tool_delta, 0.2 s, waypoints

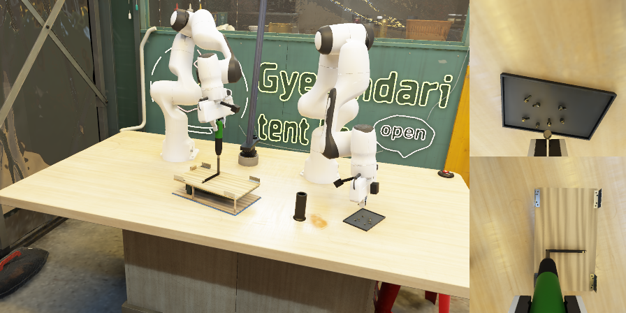R -48 440 1547, 19 97 -12, -54 0 -84, 30. L 492 650 1321, 10 99 -11, 57 4 82, 2. Camera 717, 1 34 94, 100 -3 0

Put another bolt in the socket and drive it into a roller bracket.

R500503501500500500470 L521463471502509494499
